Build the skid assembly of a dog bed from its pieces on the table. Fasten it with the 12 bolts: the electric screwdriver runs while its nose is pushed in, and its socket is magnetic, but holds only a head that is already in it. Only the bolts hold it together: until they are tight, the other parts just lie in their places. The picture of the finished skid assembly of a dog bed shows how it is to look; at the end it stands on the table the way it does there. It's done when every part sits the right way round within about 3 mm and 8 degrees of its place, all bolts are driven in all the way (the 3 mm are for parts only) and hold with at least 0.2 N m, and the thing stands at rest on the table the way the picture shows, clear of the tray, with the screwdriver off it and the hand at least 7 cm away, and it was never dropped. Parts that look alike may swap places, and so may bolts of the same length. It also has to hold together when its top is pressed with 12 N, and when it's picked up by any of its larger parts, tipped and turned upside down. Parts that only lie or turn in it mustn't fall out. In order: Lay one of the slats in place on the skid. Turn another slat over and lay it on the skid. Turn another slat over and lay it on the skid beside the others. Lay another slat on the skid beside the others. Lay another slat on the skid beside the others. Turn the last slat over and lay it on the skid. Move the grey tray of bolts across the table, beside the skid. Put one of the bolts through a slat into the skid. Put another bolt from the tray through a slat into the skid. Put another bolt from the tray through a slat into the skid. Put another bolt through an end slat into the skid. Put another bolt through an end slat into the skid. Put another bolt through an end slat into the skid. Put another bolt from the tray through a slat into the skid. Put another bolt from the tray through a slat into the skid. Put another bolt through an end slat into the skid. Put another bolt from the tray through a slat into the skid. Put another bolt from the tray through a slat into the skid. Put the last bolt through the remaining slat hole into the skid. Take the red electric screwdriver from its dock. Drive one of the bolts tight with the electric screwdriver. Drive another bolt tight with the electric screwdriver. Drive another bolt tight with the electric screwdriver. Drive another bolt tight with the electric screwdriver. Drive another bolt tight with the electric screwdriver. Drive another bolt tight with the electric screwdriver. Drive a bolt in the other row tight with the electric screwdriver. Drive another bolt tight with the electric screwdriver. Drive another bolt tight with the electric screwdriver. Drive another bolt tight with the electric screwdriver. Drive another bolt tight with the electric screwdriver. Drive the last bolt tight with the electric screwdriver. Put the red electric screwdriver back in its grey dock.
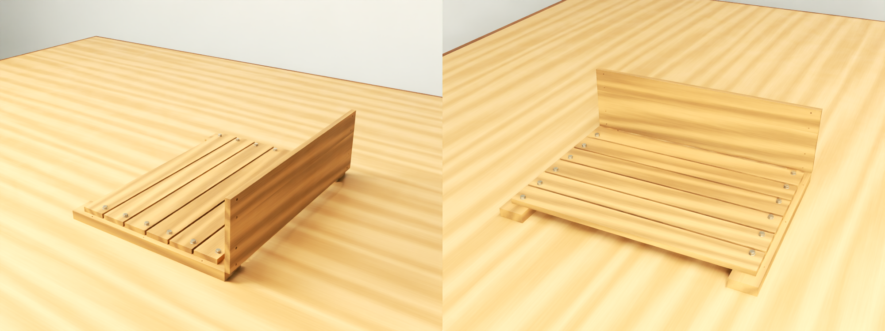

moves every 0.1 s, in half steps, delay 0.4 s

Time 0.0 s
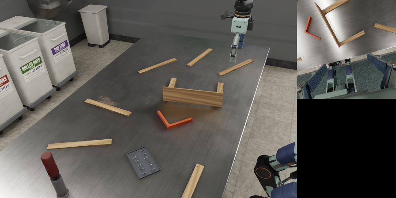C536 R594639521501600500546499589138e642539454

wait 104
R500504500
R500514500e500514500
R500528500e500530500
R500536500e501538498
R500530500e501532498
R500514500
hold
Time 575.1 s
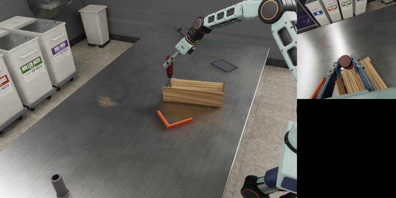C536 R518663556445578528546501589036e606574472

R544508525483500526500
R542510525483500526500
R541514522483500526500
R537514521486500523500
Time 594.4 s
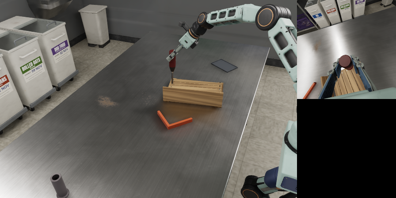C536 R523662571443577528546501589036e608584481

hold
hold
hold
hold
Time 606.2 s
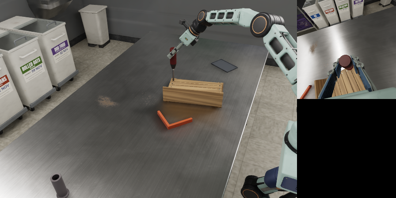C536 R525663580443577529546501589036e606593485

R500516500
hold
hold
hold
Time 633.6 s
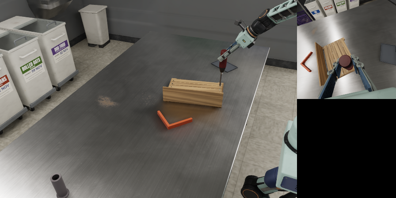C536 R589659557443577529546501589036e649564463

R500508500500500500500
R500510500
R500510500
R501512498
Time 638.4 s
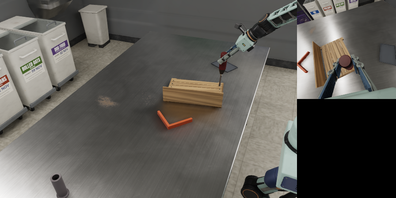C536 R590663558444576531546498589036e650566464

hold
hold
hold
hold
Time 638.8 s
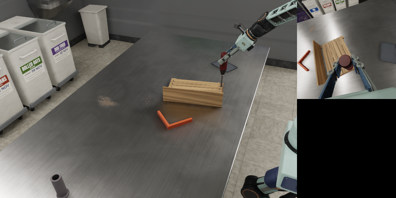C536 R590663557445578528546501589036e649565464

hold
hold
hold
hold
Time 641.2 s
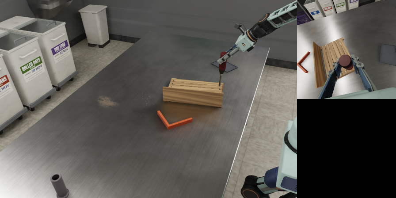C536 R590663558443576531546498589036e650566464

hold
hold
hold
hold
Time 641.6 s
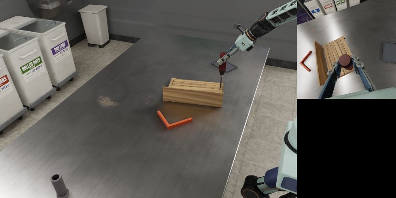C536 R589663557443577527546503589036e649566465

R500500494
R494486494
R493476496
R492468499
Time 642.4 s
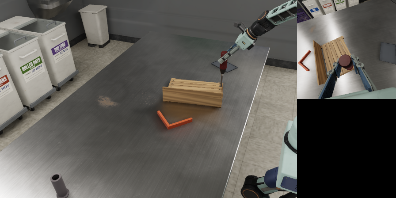C536 R590661557445578528546500589036e648564463

hold
hold
R500498500
hold
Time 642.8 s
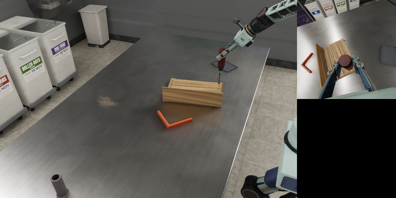C536 R588658558443577528546501589036e648564463

hold
hold
hold
hold
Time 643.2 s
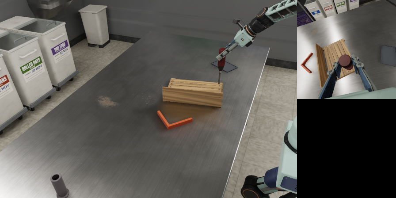C536 R588658558443577529546501589036e648564463

hold
hold
hold
hold
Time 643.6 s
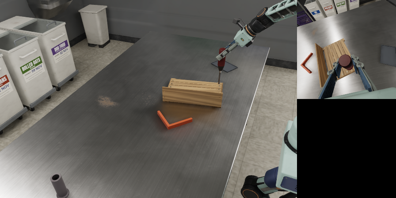C536 R588658559443577529546501589036e648564463

hold
hold
hold
R503500499
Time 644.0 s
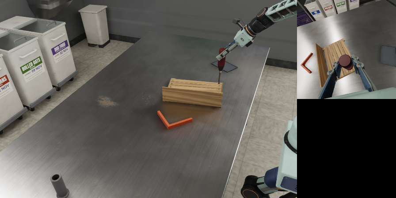C536 R588658559443577529546501589036e648564463

R506504496
R506506496
R506506496
R503506497
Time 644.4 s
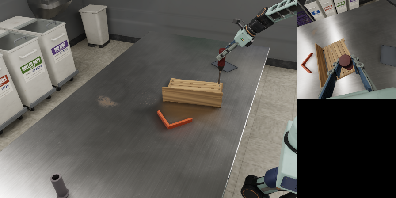C536 R588658559443577529546501589036e648564463

R501508498
R499506497
R499504497
R501504498
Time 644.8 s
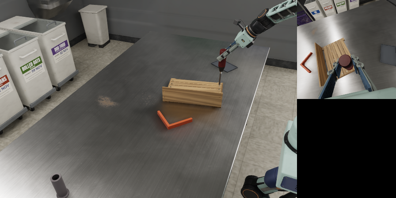C536 R589659558443577529546501589036e648564463

hold
R500506500
R500510500
R500512500
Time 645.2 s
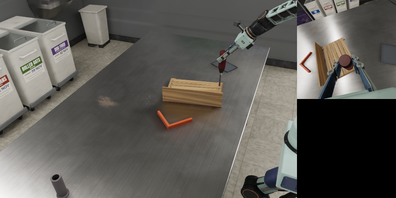C536 R589660558443577529546501589036e649565463

R500512500
R500512500
hold
hold
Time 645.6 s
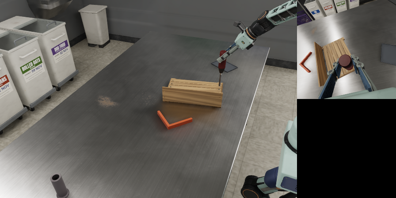C536 R589661558443577529546501589036e649565464

hold
R500508500
hold
hold
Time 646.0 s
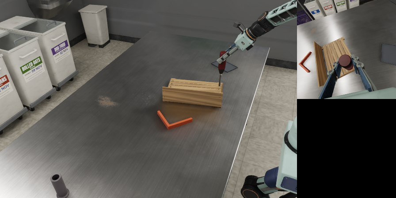C536 R589662558443577529546501589036e649565464

hold
R500508500
hold
hold
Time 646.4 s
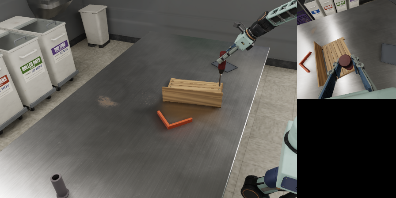C536 R589662558443577529546501589036e649565464

R500508500
hold
R500508500
hold
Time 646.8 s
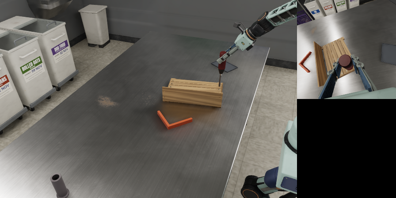C536 R589662558443577529546501589036e649565464

R500510500
hold
hold
hold
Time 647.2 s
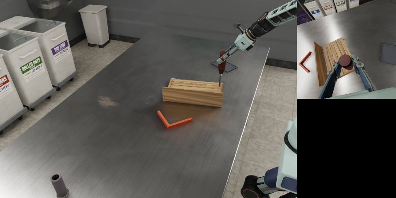C536 R589662558443577529546501589036e649566464

hold
R500508500
hold
hold
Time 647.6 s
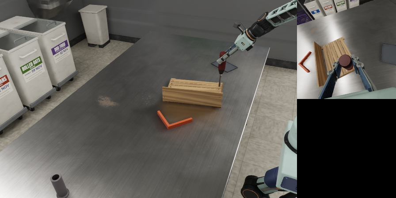C536 R589662558443577529546501589036e649566464

R500510500
hold
hold
hold
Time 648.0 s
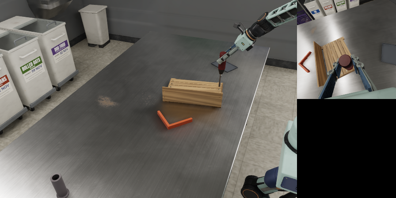C536 R589663558443577529546501589036e649566464

hold
R500510500
hold
hold
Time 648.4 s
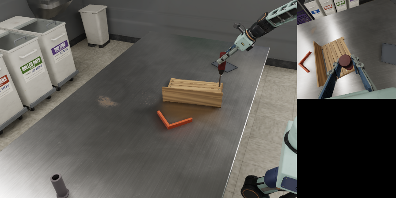C536 R589663558443577529546501589036e649566464

hold
R500510500
R500512500
hold
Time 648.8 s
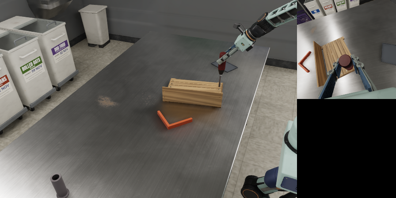C536 R589663558443577529545500589036e649566465

hold
hold
hold
hold
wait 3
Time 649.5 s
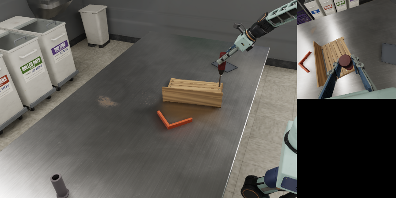C536 R589663558443577529546501589036e649566465

hold
R502510501
R507502504497500503500
R517496512492500510500
R532500519489500520500
R540506524485502525500
R542506527485502527500
R540508526485502527500
R540512524487502527500
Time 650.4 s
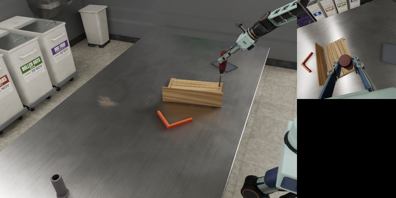C536 R591662559439575526545506589036e651568466

R537512521487500525500
R530506518491500520500
R521498513494502513500
R510494508498502506500
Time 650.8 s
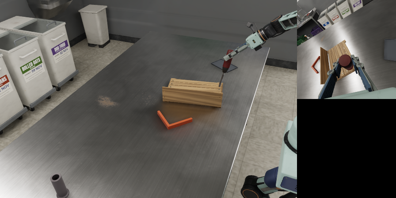C536 R602664565423562517542528586036e664584475

hold
hold
hold
hold
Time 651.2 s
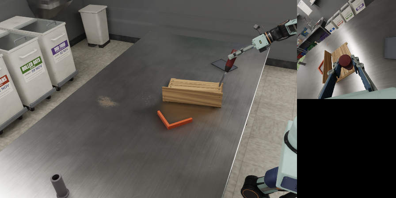C536 R606665568417554514539537584036e667592478

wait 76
R501494498
R499488496
R484480484503500491500
R468476470509500480500
R453472457511500472500
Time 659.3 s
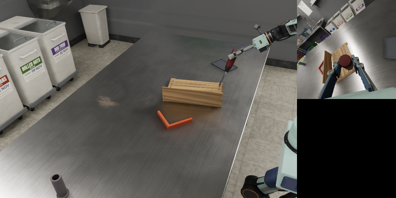C536 R606665568417554514539537584036e667592478

R448472453515500469500
R449478456516500470500
R453484457518498472500
R463492465516498478500
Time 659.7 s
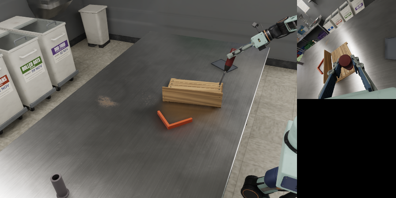C536 R603662565421560516541531586036e665584474

R470498471512498483500
R484502484508498490500
hold
hold
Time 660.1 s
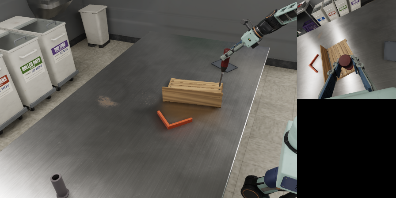C536 R592658556437573525546510588036e654566462

hold
hold
hold
hold
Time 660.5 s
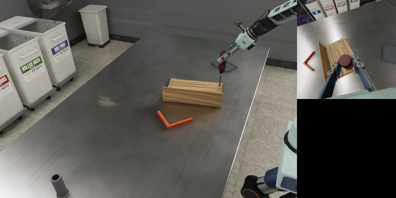C536 R588658551443577529546500589036e649561458

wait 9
R497500495
R497502491
R497502489
R499502491
R498504493
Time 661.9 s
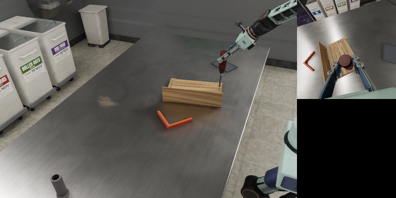C536 R588658552443577529546500589036e649561458

R497506495
R499506496
R501506498
R500504500
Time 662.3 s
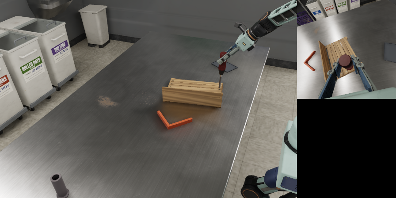C536 R587659550443577529546500589036e649560457

R500504500
hold
R500506500
R500508500
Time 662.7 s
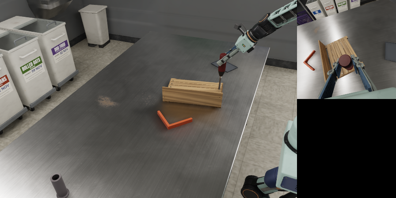C536 R587660549443577529546500589036e650561458

R500510500
R501512498
hold
hold
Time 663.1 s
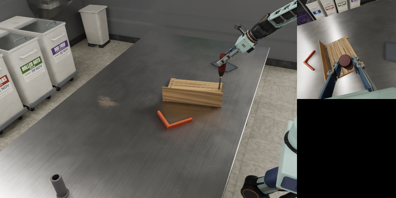C536 R587661549443576529546500589036e650561458

hold
R500508500
hold
R498508499
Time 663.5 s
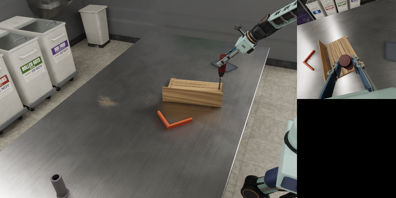C536 R587662549443576529546500589036e650561458

hold
R500508500
hold
R500508500
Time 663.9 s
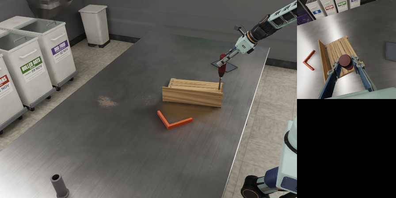C536 R587662549443576529546500589036e650561459

hold
hold
R501508498
hold
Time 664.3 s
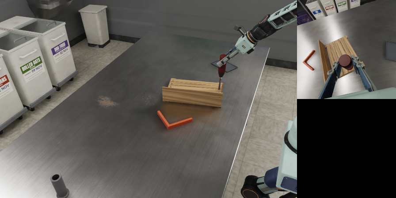C536 R587662549443576529546500589036e650561459

R500508500
hold
hold
R501510498
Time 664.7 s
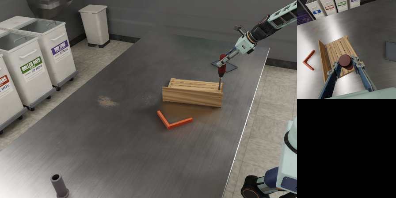C536 R587662549443576530546500589036e650561459

hold
hold
hold
hold
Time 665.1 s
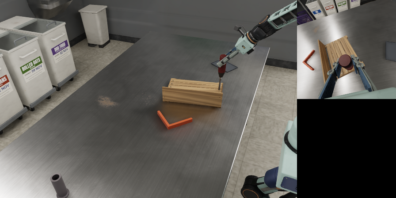C536 R587662549443576529546500589036e650562459

hold
R498510499
hold
hold
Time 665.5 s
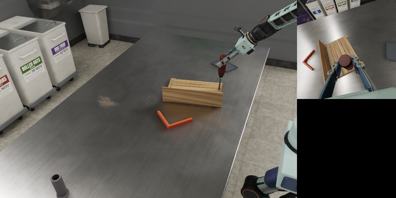C536 R587663549442576529546500589036e650562459

hold
R500508500
R500510500
hold
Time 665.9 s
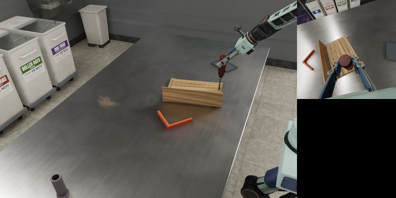C536 R587663549443577530546500589036e650562459

hold
hold
R501510498
hold
